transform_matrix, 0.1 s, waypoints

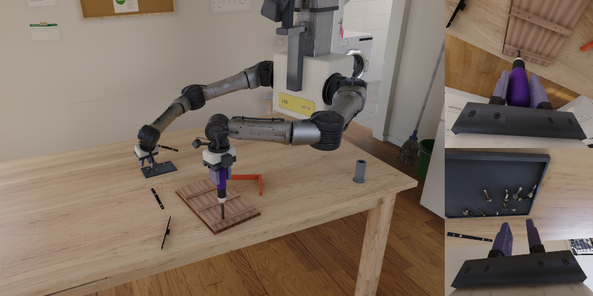R 672 -371 46, 2 -49 -87, 100 4 0, 28. L 640 181 190, 0 0 -100, -100 -2 0, 35. Base. Camera 1201 984 763, -52 -73 -43, -80 60 -4
right matrix: -0.037 0.999 0.017 0.672 0.868 0.041 -0.494 -0.371 -0.495 -0.003 -0.869 0.046; gripper: 0.028
left matrix: 0.025 -1.000 0.000 0.640 -1.000 -0.025 0.003 0.181 -0.003 0.000 -1.000 0.190; gripper: 0.035
base: 0.000 0.000 0.000

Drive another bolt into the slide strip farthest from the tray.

right matrix: -0.037 0.999 0.017 0.670 0.868 0.040 -0.494 -0.371 -0.495 -0.004 -0.869 0.045
left matrix: 0.039 -0.999 0.003 0.639 -0.999 -0.039 -0.002 0.181 0.002 -0.003 -1.000 0.187; gripper: 0.001
